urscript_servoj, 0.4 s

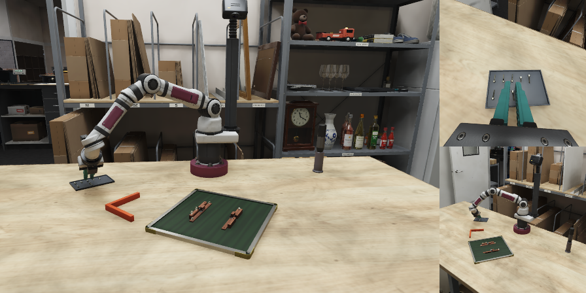R joints 57 64 74 -73 74 -69, 114 -486 795, -64 -30 -71, -43 90 0, 11. Camera 1264 -126 1212, -96 13 -25, 13 99 2
servoj([0.9925, 1.1153, 1.2941, -1.2675, 1.2829, -1.2060])
rq_move(221)

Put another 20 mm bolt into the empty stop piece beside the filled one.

servoj([1.0022, 1.1183, 1.2952, -1.2720, 1.2718, -1.2026])
